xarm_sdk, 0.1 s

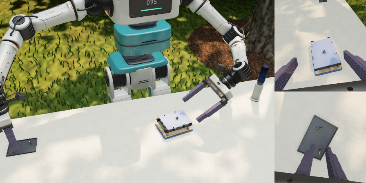R 357 -678 33, 14 3 -99, 97 19 14, 30. L 480 63 106, -6 -79 -61, -100 8 0, 128. Base. Camera 1190 -456 831, -75 28 -60, 35 94 0
right.set_servo_cartesian([356.5, -677.5, 32.9, 171.7, -0.3, 101.1])
right.set_gripper_position(201)
left.set_servo_cartesian([480.2, 62.8, 105.9, -179.8, -52.4, -94.5])
left.set_gripper_position(850)
base.move(0.0, 0.0, 0.0)

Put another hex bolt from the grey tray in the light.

right.set_servo_cartesian([357.0, -676.6, 30.9, 172.1, -0.5, 100.6])
right.set_gripper_position(81)
left.set_servo_cartesian([480.1, 62.7, 105.7, -179.8, -52.4, -94.5])
